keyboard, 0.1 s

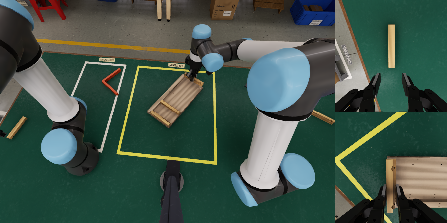R 140 778 629, 0 100 -1, -62 -1 -79, 18. L -768 756 297, -1 100 0, 95 1 -31, 47. Camera 845, 0 88 47, 100 0 0

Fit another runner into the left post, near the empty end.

R> d1 f2 x8
